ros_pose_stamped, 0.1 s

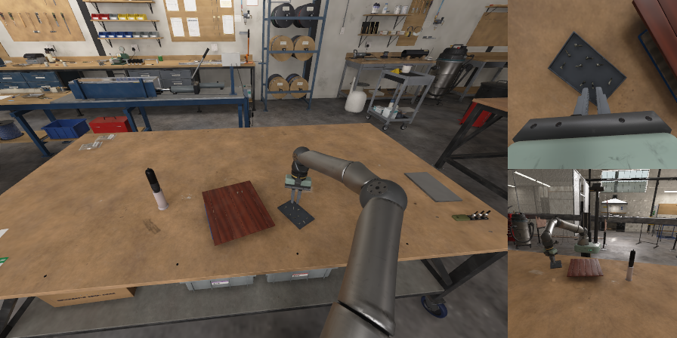R 626 -108 808, -19 6 -98, 28 96 0, 13. Base. Camera 19 142 1457, 80 -7 -60, -9 -100 0
pose: {position: {x: 0.6261, y: -0.1078, z: 0.8082}, orientation: {x: -0.141, y: -0.985, z: -0.014, w: 0.100}}
gripper: {position: 0.0131}
base: {forward: 0.0000, left: 0.0000, turn_left: 0.000}

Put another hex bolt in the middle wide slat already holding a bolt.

pose: {position: {x: 0.6256, y: -0.1089, z: 0.7899}, orientation: {x: -0.140, y: -0.985, z: -0.013, w: 0.102}}
